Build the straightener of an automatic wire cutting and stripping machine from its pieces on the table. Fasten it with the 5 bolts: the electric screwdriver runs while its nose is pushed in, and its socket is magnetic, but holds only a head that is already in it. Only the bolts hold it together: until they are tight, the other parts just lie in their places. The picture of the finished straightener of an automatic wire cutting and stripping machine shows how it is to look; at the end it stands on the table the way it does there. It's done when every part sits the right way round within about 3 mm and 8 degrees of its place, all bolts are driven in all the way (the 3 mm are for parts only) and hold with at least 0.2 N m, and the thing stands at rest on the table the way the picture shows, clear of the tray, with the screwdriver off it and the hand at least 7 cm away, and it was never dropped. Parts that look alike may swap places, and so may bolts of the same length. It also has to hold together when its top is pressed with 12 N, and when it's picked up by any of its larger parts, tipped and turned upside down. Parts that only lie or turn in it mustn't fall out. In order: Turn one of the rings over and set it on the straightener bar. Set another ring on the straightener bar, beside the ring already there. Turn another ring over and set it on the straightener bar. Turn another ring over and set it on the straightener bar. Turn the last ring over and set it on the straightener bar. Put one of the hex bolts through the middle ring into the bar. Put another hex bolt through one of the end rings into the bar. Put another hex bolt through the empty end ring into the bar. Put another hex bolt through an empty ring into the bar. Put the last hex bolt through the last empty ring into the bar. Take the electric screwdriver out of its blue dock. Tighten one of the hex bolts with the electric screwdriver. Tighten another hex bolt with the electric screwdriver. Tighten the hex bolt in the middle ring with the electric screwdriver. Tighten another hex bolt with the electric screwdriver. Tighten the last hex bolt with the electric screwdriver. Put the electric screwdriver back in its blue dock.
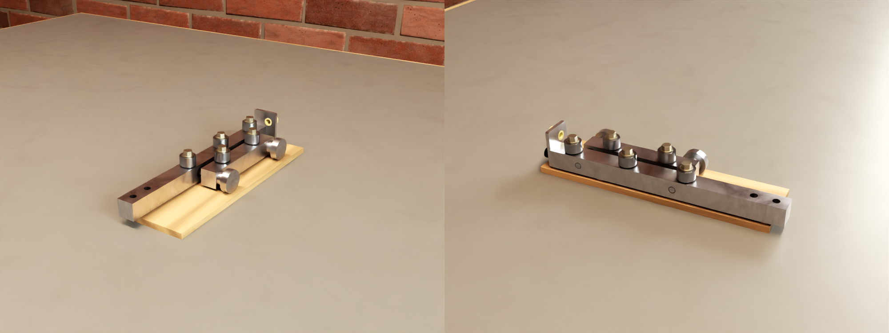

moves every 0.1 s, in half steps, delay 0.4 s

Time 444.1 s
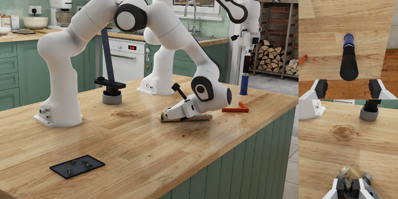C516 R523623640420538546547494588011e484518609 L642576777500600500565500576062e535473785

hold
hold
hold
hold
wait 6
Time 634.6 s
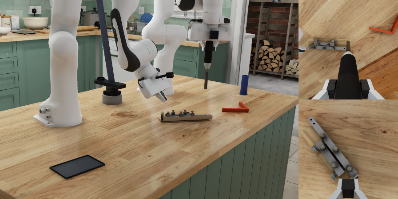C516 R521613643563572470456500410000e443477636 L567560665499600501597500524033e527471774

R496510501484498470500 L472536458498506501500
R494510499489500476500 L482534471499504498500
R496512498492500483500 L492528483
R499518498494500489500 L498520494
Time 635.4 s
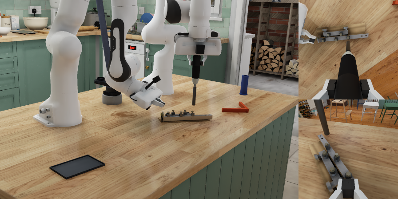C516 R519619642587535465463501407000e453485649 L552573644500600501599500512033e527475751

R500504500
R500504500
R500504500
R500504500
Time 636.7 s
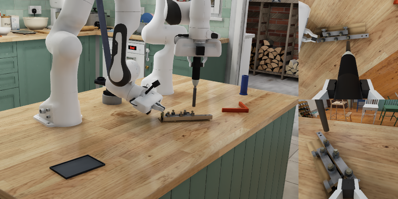C516 R520623642587534465462500407000e457488652 L553574644500600500599500513033e527475750

hold
hold
hold
hold
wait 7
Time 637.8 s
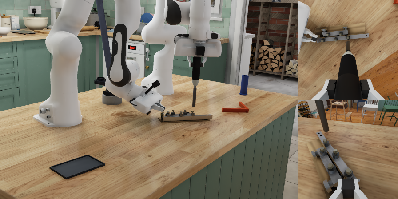C516 R520623642587533465462500407000e457488652 L553574644500600500599500513033e527475750

hold
hold
hold
hold
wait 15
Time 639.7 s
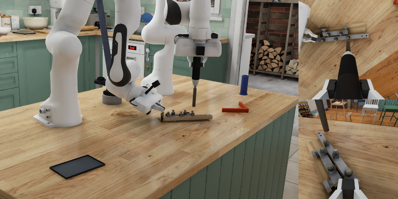C516 R520623642587533465462500407000e457488652 L553574644500600500599500513033e527475750

hold
hold
hold
hold
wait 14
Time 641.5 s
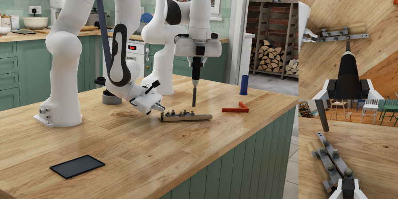C516 R520623642587533465462500407000e457488652 L553574644500600500599500513033e527475750

hold
hold
hold
hold
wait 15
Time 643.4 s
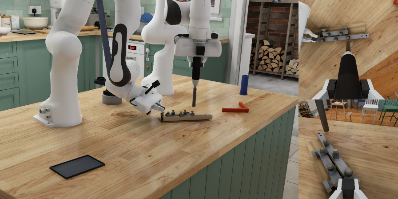C516 R520623642587533465462500407000e457488652 L553574644500600500599500513033e527475750

hold
hold
hold
hold
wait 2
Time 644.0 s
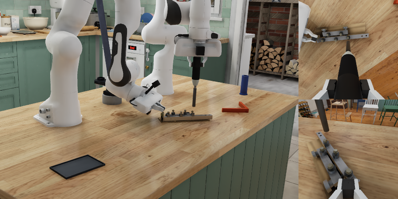C516 R520623642587533465462500407000e457488652 L553574644500600500599500513033e527475750

hold
hold
hold
hold
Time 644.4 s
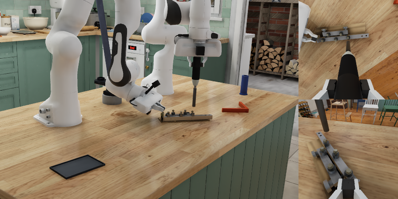C516 R520623642587533465462500407000e457488652 L553574644500600500599500513033e527475750

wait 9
L498500504
L496504508
L494508512
L495512514
L499514511
L499512506
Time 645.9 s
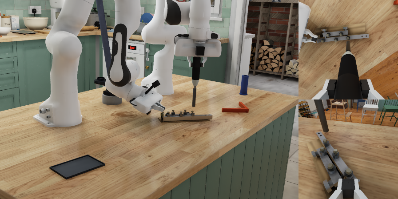C516 R520623642587533465462500407000e457488652 L552574644500600500599500513033e527475750

L500510503
L500510500
L500508500
L500504500
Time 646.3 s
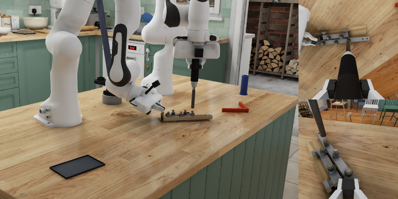C516 R520623642587533465462500407000e457488652 L552577646500600500599500512033e527474752

L500500500
L500502500
L502502499
L503500498
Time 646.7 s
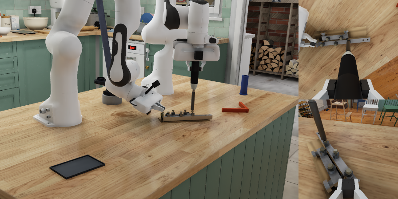C516 R520623642587533465462500407000e457488652 L552579647500600501599500513033e527475750

L508500497
L508500497
hold
L500504500
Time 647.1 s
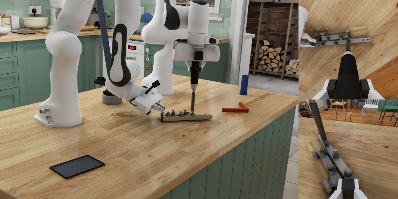C516 R520623642587533465462500407000e457488652 L552579646500600500599500512033e527475750

L498506501
L500510503
L500510503
L500508503503500500500
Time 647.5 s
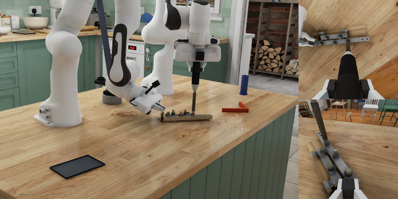C516 R520623642587533465462500407000e457488652 L553579646500600500599500513033e528475749

L500506503
L500504503
hold
L500504503
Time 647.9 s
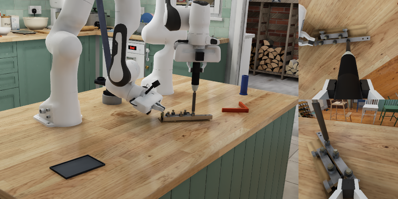C516 R520623642587533465462500407000e457488652 L553580646500600499599500513033e528475749

hold
hold
hold
L500504503
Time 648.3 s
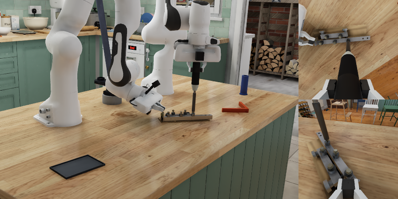C516 R520623642587533465462500407000e457488652 L553580646500600499599500513033e528475750

L500500503
L500498503
L500496503
L500496500
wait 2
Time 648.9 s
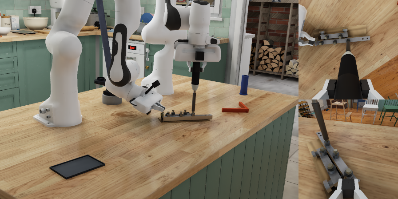C516 R520623642587533465462500407000e457488652 L553579646500600500599500513033e528475750

L500500500
L500502500
L500504500
hold
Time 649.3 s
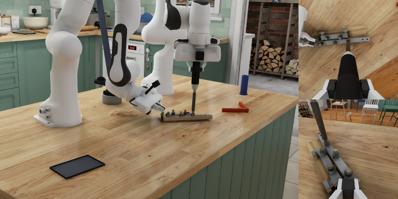C516 R520623642587533465462500407000e457488652 L553579646500600501599500513033e528475749

hold
hold
hold
hold
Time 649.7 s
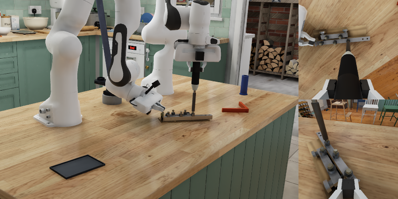C516 R520623642587533465462500407000e457488652 L553580646500600500599500512033e528475749

hold
L501498502
L500490503
L500482500
L499476498
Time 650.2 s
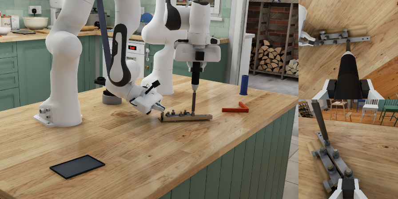C516 R520623642587533465462500407000e457488652 L553580646500600500599500513033e528475750

L500480500500504500500
L500488500500510500500
L500492497500518500500
L500490497500524500500
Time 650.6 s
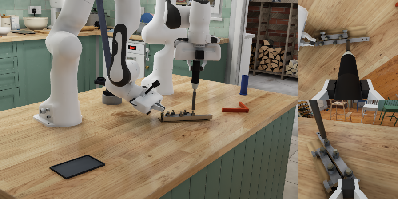C516 R520623642587533465462500407000e457488652 L553577646500600501599500513033e527475751

L500488497500528500500
L500488497500532500500
L499490496500532500500
L498494494500528500500
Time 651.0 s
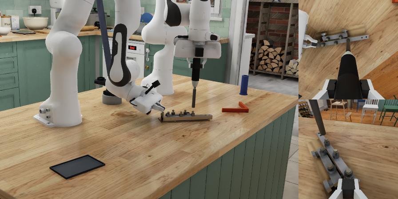C516 R520623642587533465462500407000e457488652 L553575646500600501600500500033e527474752

L498500494500520500500
L499502496500514500500
L499500496498510501500
hold
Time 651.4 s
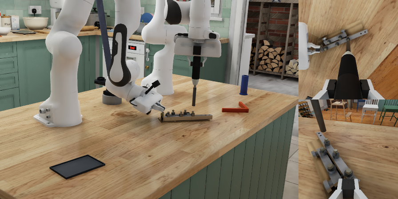C516 R520623642587533465462500407000e457488652 L553573645500600501598500480033e527474752

L500498497500502500500
hold
hold
hold
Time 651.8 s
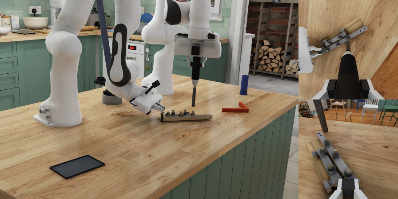C516 R520623642587533465462500407000e457488652 L552574644499600500595501470033e527475751

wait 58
L500502503
L501508507
L501514507
L502516506
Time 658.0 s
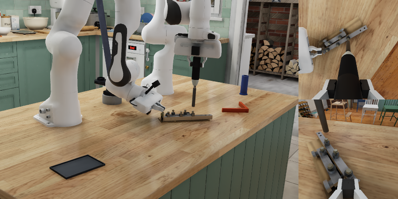C516 R520623642587533465462500407000e457488652 L552574644500600500595500470033e527475751

L501516504
L501512502
L500508500
L499506498
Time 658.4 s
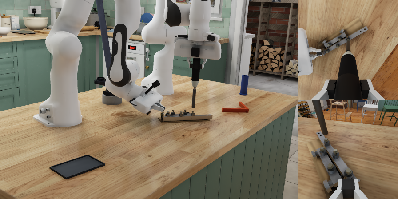C516 R520623642587533465462500407000e457488652 L552576645500600500595500470033e527475751

L499504498
hold
L501502502
L502500503
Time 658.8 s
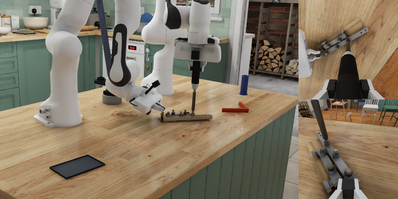C516 R520623642587533465462500407000e457488652 L553579645500600500595501470033e528475750

L504500505
hold
L501502502
hold
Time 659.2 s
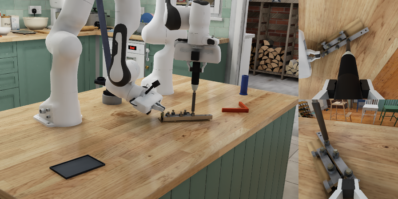C516 R520623642587533465462500407000e457488652 L553580645499600500595501470033e528475749

L501506502
L501508502
L501510502
hold
hold
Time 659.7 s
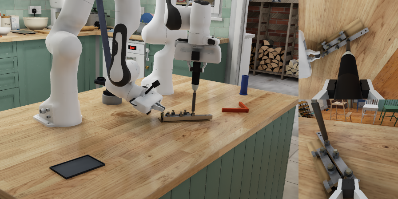C516 R520623642587533465462500407000e457488652 L553580646499600500595501470033e528475749

L500500500
L500500500
hold
hold
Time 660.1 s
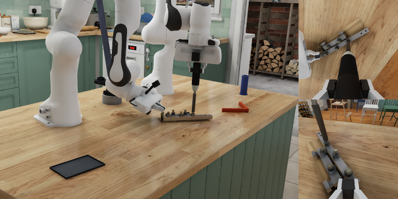C516 R520623642587533465462500407000e457488652 L553581646499600500595501470033e528475749

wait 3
L499500498
L500498497
L502500499
L504500502
L501500504
L495500504
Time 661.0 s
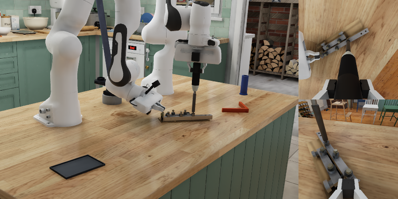C516 R520623642587533465462500407000e457488652 L553580646499600500595501470033e528475749

L494500499
L496500495
L500500497
hold
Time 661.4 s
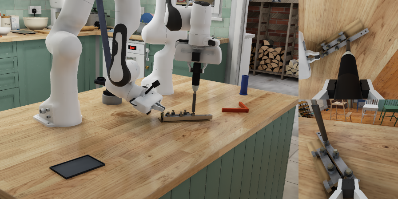C516 R520623642587533465462500407000e457488652 L553580646499600500595501470033e528475749

L501500502
hold
hold
hold
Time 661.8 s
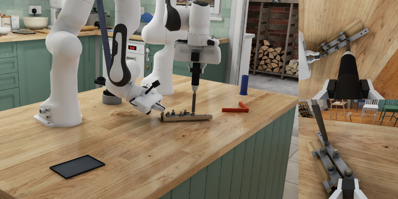C516 R520623642587533465462500407000e457488652 L553580646500600501595500470033e528475749

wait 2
L500502500
L500504500
L500506500
L500508500
L500508500
hold
L500508500
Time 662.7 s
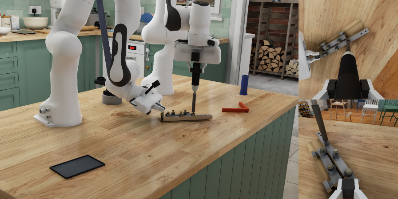C516 R520623642587533465462500407000e457488652 L553581646500600500595500470033e528475749

hold
hold
L501508502
hold
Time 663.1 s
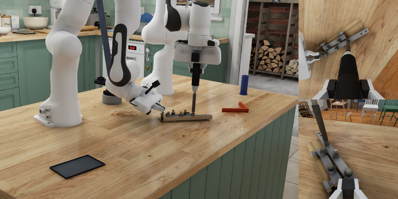C516 R520623642587533465462500407000e457488652 L553581646500600501595500470033e528475748

hold
L500508500
hold
L498508501
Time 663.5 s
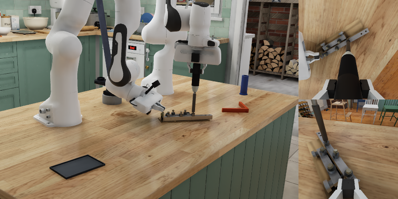C516 R520623642587533465462500407000e457488652 L553581646500600501595501470033e528475748

hold
L498508501
hold
L500508500
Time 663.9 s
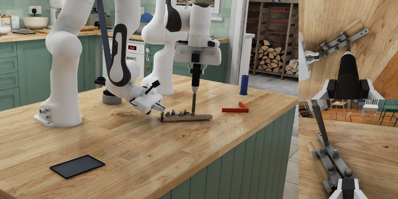C516 R520623642587533465462500407000e457488652 L553582646499600501595501470033e528475748

L501508502
hold
L500508503
L498510501
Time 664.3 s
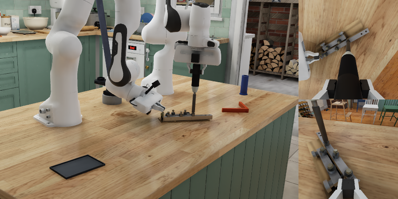C516 R520623642587533465462500407000e457488652 L553582646500600501595500470033e528475748

hold
L500508500
hold
hold
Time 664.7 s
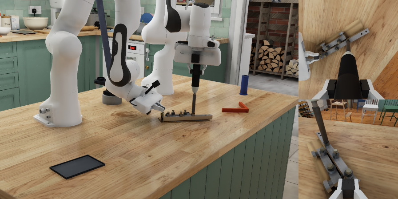C516 R520623642587533465462500407000e457488652 L553582646500600500595501470033e528475748

L500508500
hold
L500508500
hold
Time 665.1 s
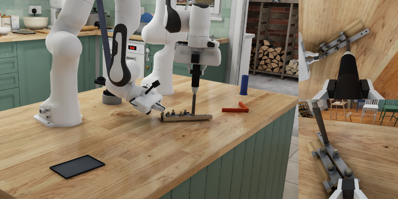C516 R520623642587533465462500407000e457488652 L553582646500600500595500470033e528475748

L500508500
L500508500
hold
L500508500
